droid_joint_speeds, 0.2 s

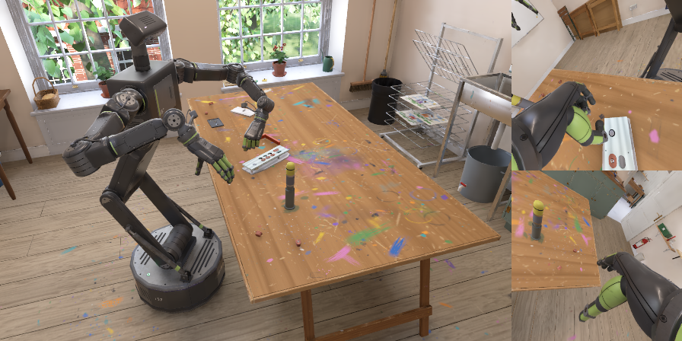R joints 52 82 -37 118 -107 75 -146, 443 -373 322, 0 0 -100, 100 0 0, 96, tips 15 -12 123, 21 106 124, 4 106 125, -13 107 122, -28 104 102. L joints 75 45 -93 91 118 -62 -66, 416 138 128, -13 0 -99, 20 98 -3, 21, tips 17 -22 106, 17 -72 108, 6 -44 74, -10 -40 66, -21 -39 59. Torso joints 457. Base. Camera 839 -1293 980, -22 81 -55, 97 25 -3

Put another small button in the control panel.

[0.00, 0.00, 0.00, 0.02, 0.00, 0.01, 0.01, 0.00, 0.000, 0.000, 0.000, 0.000, 0.000, 0.000, 0.000, 0.000, 0.000, 0.000, 0.000, 0.000, 0.000, 0.000, 0.000, 0.00, 0.01, 0.00, 0.01, 0.00, 0.00, 0.00, 0.78, 0.000, 0.000, 0.000, 0.000, 0.000, 0.000, 0.000, 0.000, 0.000, 0.000, 0.000, 0.000, 0.000, 0.000, 0.000, 0.000, 0.031, -0.119, 0.06]
